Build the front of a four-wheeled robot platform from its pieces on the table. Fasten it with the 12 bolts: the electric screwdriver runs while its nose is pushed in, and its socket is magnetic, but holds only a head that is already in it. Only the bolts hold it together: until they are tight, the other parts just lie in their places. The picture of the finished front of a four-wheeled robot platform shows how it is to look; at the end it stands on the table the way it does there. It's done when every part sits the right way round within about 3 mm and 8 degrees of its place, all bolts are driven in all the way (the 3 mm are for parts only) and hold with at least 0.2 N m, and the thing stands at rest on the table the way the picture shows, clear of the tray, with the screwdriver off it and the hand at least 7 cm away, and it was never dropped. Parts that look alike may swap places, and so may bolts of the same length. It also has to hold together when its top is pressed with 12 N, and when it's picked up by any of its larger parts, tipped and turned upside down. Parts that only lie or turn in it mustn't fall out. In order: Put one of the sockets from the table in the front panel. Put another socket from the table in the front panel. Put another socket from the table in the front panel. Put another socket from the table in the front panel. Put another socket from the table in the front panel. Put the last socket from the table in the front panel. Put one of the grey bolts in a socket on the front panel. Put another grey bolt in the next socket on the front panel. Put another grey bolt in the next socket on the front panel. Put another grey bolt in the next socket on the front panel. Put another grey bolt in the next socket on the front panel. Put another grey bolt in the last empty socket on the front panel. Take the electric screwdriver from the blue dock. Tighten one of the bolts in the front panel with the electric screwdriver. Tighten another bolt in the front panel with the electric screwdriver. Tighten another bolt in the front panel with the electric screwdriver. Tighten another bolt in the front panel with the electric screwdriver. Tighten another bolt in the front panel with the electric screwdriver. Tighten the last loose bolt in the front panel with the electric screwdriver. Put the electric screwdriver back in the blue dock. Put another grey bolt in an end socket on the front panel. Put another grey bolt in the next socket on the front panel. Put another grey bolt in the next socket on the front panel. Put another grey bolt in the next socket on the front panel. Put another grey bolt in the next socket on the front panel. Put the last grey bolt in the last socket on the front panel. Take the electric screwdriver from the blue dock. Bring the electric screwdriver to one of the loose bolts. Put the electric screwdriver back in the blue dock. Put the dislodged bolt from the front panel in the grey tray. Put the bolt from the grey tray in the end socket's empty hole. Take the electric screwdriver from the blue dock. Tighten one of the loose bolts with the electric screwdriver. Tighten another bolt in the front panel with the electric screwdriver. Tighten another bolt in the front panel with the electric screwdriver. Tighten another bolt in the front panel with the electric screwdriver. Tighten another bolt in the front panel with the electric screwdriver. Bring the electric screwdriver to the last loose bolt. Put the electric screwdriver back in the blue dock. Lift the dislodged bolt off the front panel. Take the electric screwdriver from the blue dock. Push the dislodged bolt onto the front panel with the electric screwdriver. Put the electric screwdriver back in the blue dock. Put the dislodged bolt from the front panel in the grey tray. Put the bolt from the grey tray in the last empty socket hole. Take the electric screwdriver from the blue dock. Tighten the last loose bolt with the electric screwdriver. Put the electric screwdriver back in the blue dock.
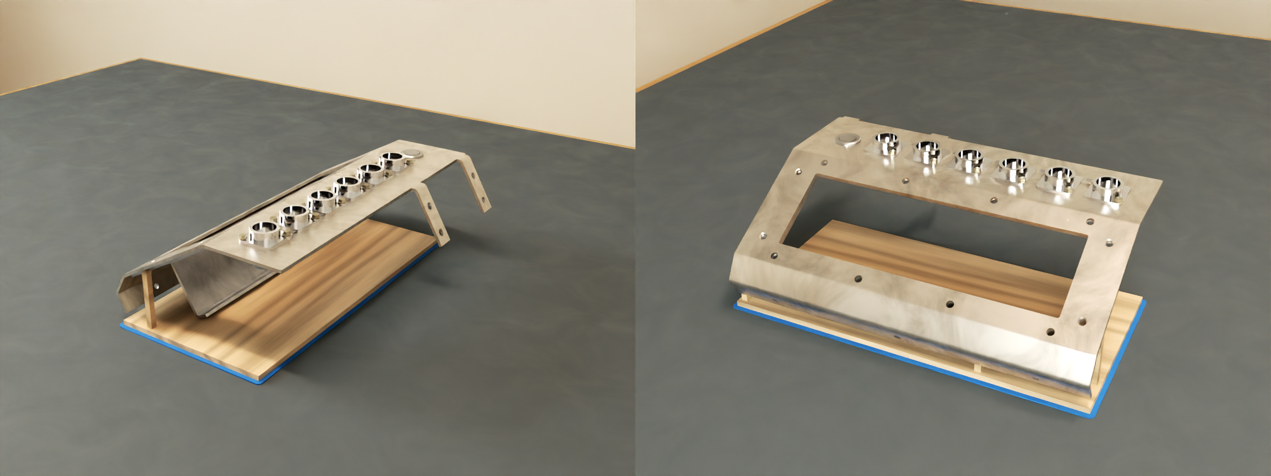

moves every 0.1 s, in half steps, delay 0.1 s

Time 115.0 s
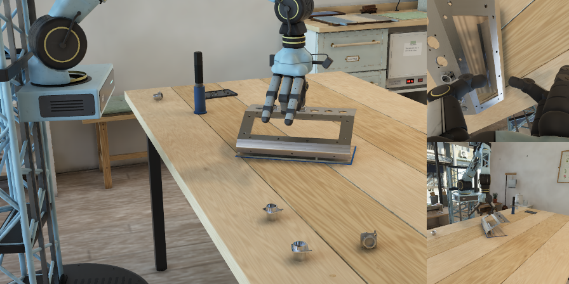C517 R549608656499600500453500412042t500466658i530623658m500531660r470625657e472462694

R473518402499530502500
R472516403499532502500e522514471
R472516406500532500500
R472518406498532499500
R472518403498530499500
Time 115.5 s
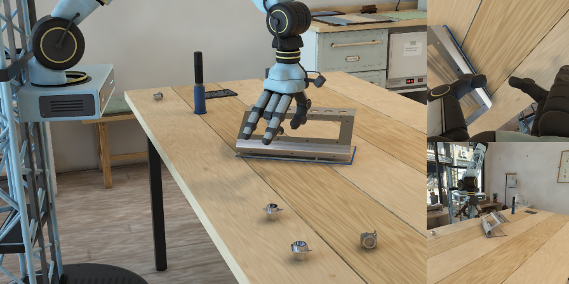C517 R542613629499600501430500429042t500466658i530623658m500531660r470625657e478465684

R473516404500530500500
R473514404500528500500
R470516405499526502500
R472516406499524502500
R473518407498522499500
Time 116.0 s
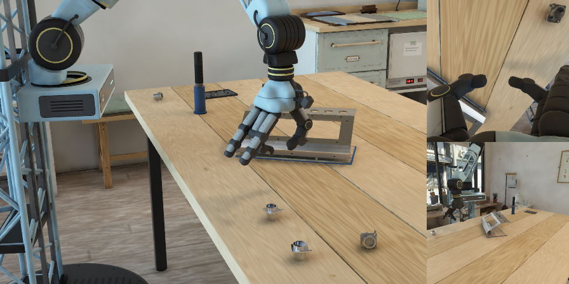C517 R535618603499600501413500451042t500466658i530623658m500531660r470625657e485469671

R472520406498516499500
R470518407498510499500
R469520409500506500500
R472520412
R478516432
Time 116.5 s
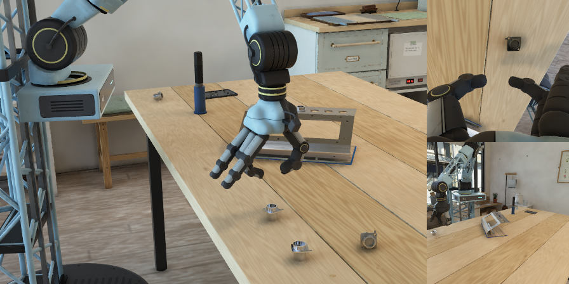C517 R527623578499600501407500463042t500466658i530623658m500531660r470625657e489476654

R488512456
R494506479e508510491
R496502492
hold
hold
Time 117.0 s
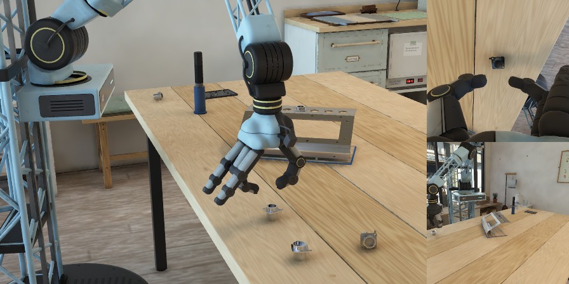C517 R524626567499600501407500463042t500466658i530623658m500531660r470625657e491480647

hold
hold
hold
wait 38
R501500498500492500500
R503504497500474500500
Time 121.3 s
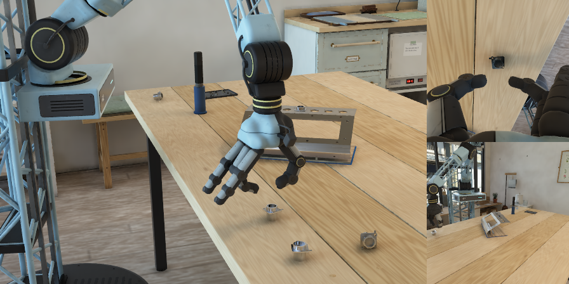C517 R524626567500600501407500463042t500466658i530623658m500531660r470625657e491480647

R502506494500454500500
R502506491500434500500
R502506491500420500500
R502508494500416500500
R504508495500418500500
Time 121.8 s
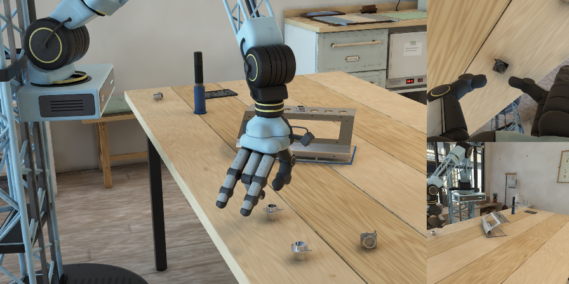C517 R525627565499600501442500419042t500466658i530623658m500531660r470625657e488478640

R504506495501418498500
R502508494501418498500
R501508493500418500500
R502510494500422500500
R502512494500430500500
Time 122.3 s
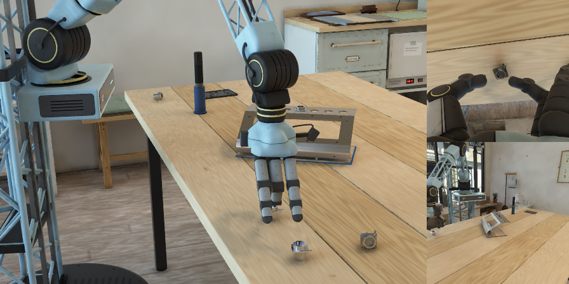C517 R525630564499600500516501401042t500466658i530623658m500531660r470625657e482476630

R502518491500448500500
R502524494501474498500
R501526496
R500520497
R498512499
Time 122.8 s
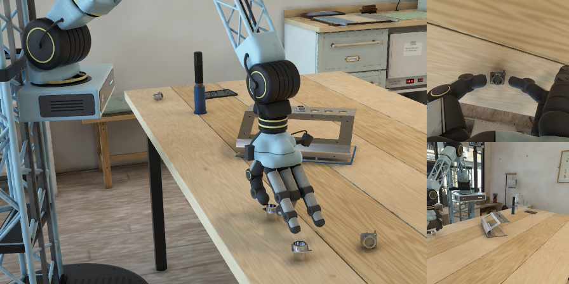C517 R526635562499600501546501411042t500466658i530623658m500531660r470625657e481478622

hold
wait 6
Rt500501500
Rt500505500m500496500
Rt500506500m500495500
Rm500495500
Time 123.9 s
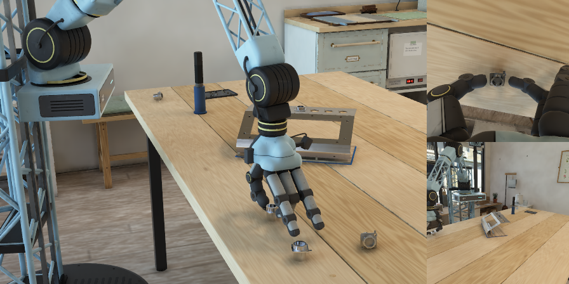C517 R526636562499600501546501411040t500467658i530623658m500531660r470625657e481479622

Rt500504500m500495500
Rm500495500
Rt500502500m500495500
Rt500503500m500495500
Rt500504500m500499500
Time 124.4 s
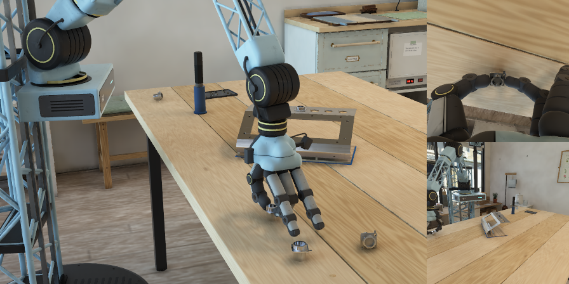C517 R526636562499600501546501411027t500473658i530623658m500523660r470625657e481479622

Rt500500499m500499499
Rt500501498i500499501m500496498r500496503
Rt500501498i500495504m500494497r500493506
Rt500502499i500492507m500494498r500493506
R500500500i500492507r500492506
Ri500492506r500492506
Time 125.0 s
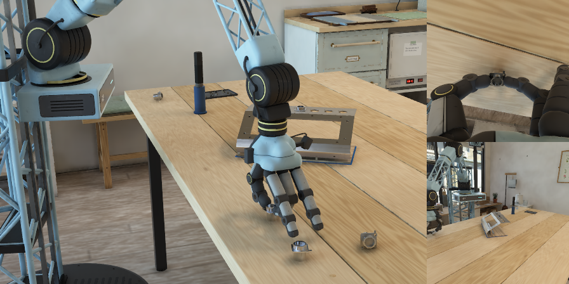C517 R526636562499600501546501411024t500474657i530619662m500521659r470619661e481479622

Rt500503499i500495504r500492506
Rr500492505
Ri500501499r500492505
R500498503r500493504
R504482508r500493504
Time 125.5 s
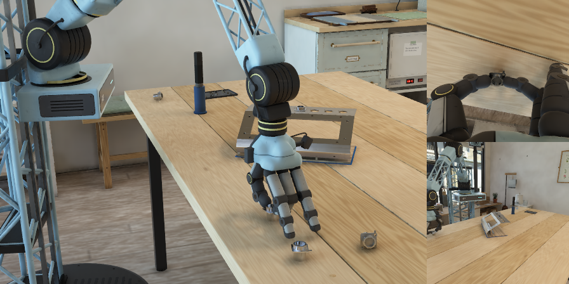C517 R526636562499600501546501411022t500475657i530611668m500520659r470607670e481479622

R507462516500498500500t500503499m500496499
R515446541500492500500
R523440566499484502500
R531442581499470502500i500504497
R530448585500456500500m500495498
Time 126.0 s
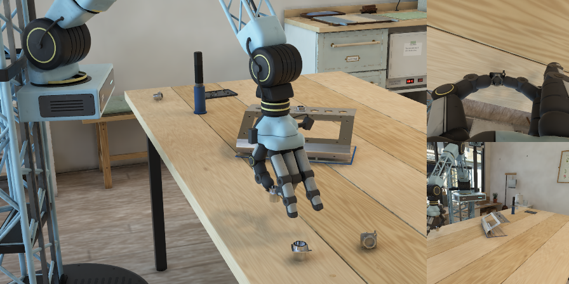C517 R529626571499600500551500414021t500475657i530607671m500519660r470601674e478471630

R532456587500446500500
R533458588502440501500
R535462592502434501500t500503499
R532464592500430500500
R533466595500426500500
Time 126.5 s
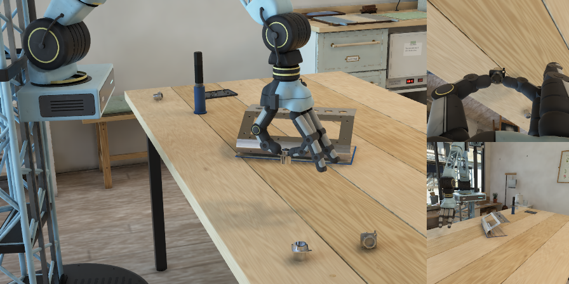C517 R537614594499600499587500450021t500475657i530606671m500519660r470601674e471461641

R533468595502424501500
R534472591502422501500
R534478591502422501500
R535480595500424500500
R535480595500424500500
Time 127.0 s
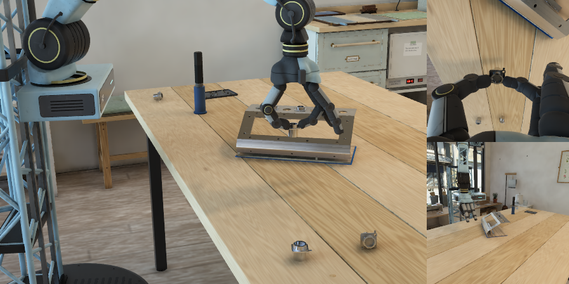C517 R546606619499600499598501521021t500475657i530606671m500519660r470601674e467457647

R534482596502426501500
R535484595502430501500
R534486594503436500500
R530486593501440498500
R531490594500446500500
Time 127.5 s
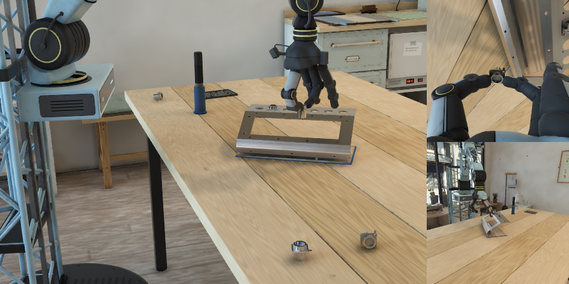C517 R556601645500600499563501578021t500475658i530606671m500519660r470601674e468456651

R535492595500454500500
R537496596501470498500
R536500598503484500500
R533510595
R530520585500498500500
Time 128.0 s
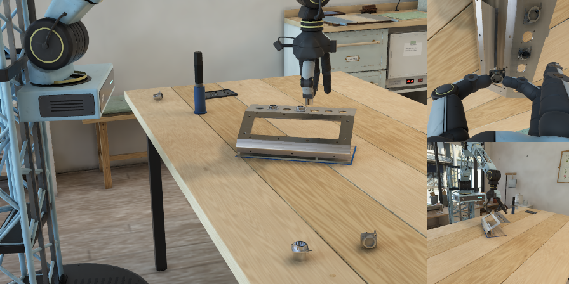C517 R564600671500600500531501595021t500475658i530606671m500519660r470601674e474460658

R519526558
R510524529
R504516508
hold
R498498499501500498500
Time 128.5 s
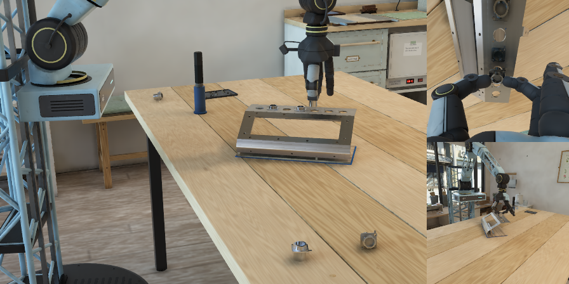C517 R569606684499600499530501595021t500475658i530606671m500519660r470601674e480465664

R498498499
hold
hold
hold
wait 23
R503502500504500508500
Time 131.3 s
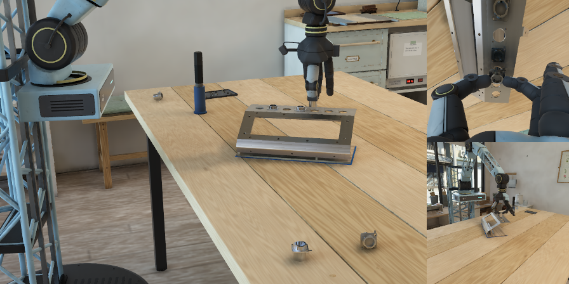C517 R569606684500600500530500595021t500475658i530606671m500519660r470601674e480465664

R507506498504502517500
R509510495506502521500
R508510496508502522500
R508508496509502526500
R510510498510502529500
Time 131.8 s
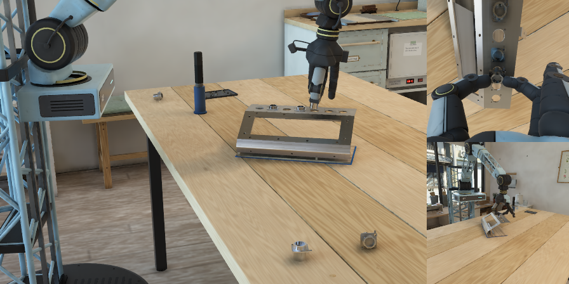C517 R570607684484599505532501595021t500475658i530606671m500519660r470601674e487472660

R507510498508500522500
R503508500504500511500
R501504498502500504500
R504504498
R505502497
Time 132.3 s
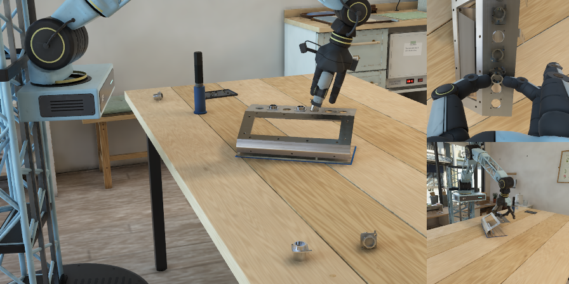C517 R571609684471595509532500595021t500475658i530606671m500519660r470601674e495482657

R504500498500500497500
R500500500496500489500t500503499
R496500502492500478500e466456521
R493500502491500474500
R493500502490500471500
